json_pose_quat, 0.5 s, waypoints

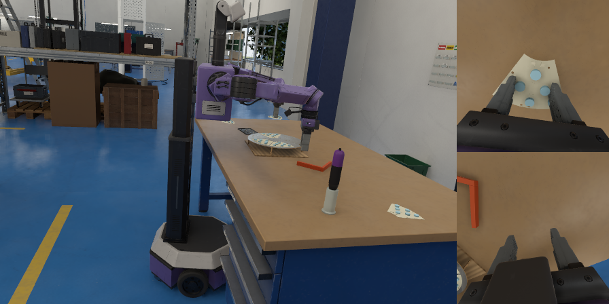R 441 -361 148, 0 0 -100, -18 -98 0, 59. L 469 569 98, 0 0 -100, 10 99 0, 57. Base. Camera 54 -1746 523, 5 95 -29, 100 -2 8
{"right": {"position": [0.441, -0.361, 0.148], "rotation": [0.001, -0.996, 0.088, -0.001], "gripper": 0.059}, "left": {"position": [0.469, 0.569, 0.098], "rotation": [0.002, 0.052, 0.999, 0.002], "gripper": 0.057}, "base": [0.000, 0.000, 0.000]}

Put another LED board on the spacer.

{"right": {"position": [0.441, -0.360, 0.148]}, "left": {"position": [0.469, 0.348, 0.102], "rotation": [0.001, -0.133, 0.991, -0.004], "gripper": 0.047}}
